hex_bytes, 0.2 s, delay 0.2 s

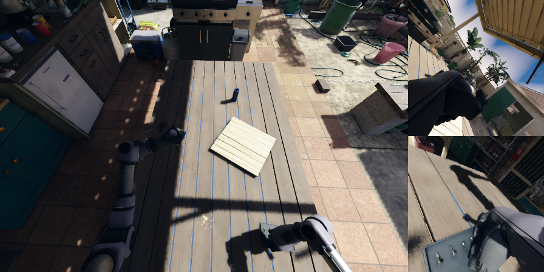R 332 824 -80, -1 100 0, -90 -1 -44, 6, tips 15 31 108, 22 61 110, 5 44 74, -11 40 66, -27 38 60. L -71 528 290, 94 -9 -34, -33 9 -94, 0, tips 36 -60 105, 21 -35 71, 5 -34 71, -10 -30 65, -26 -31 59. Base. Head 0 60. Camera 1595, 0 87 50, 100 0 0

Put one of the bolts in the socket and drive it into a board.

800800800800800800F11800800800800800800800800800800800800800800800800800800800800800FFF800800800800800800800800800800800800800800800800800800800800
